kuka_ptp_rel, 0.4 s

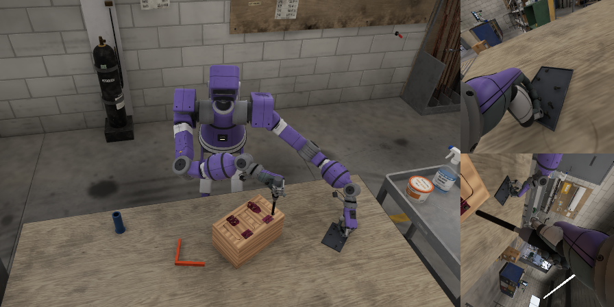R joints 94 0 -63 91 34 -48 -53, 573 241 330, 90 28 -32, -32 94 -7, 0, tips 65 96 78, 21 30 73, 5 27 61, -12 25 59. L joints 44 53 3 45 84 -55 -34, 476 584 -3, 5 -26 -96, -98 -18 0, 0, tips 18 -38 105, 19 -56 106, 7 -44 66, -10 -41 58. Torso joints 415. Base. Camera 1537 -10 1386, -76 3 -64, 1 100 3

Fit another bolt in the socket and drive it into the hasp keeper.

L: PTP_REL {A1 -0.45, A2 0.31, A3 0.14, A4 0.85, A5 -0.02, A6 -0.13, A7 0.71}
L: SET_thumb({thumb_x 0.0, thumb_y -0.9, thumb_z 0.0})
L: SET_index({index_x 0.1, index_y 1.1, index_z 0.0})
L: SET_middle({middle_x 0.0, middle_y -1.0, middle_z -0.9})
L: SET_ring({ring_x 0.0, ring_y -1.3, ring_z -1.1})
